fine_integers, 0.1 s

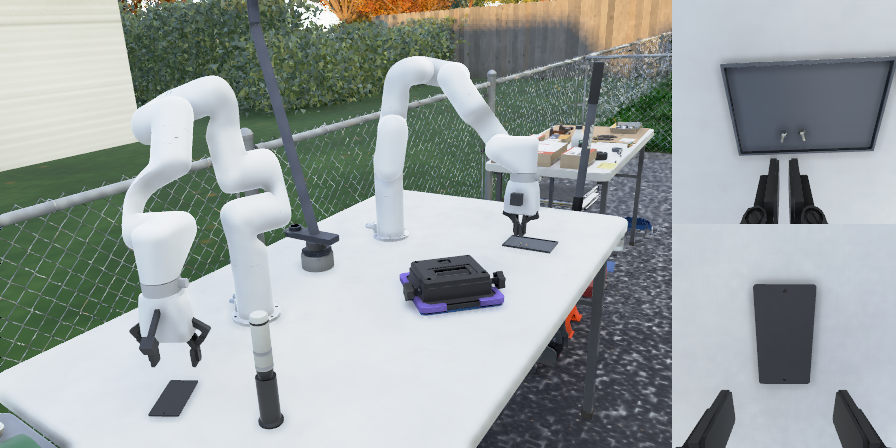R 150 -645 77, 0 0 -100, -86 -51 0, 78. L 478 419 65, 0 -9 -100, 100 -1 0, 8. Camera 1039 -1213 677, -59 74 -32, 80 60 -7
15022,-64547,7724,-27321,15460,51,7827,47751,41876,6507,21838,21681,-912,769

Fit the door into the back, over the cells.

15025,-64546,7524,-27322,15458,51,7792,47757,41878,6512,21836,21681,-915,885
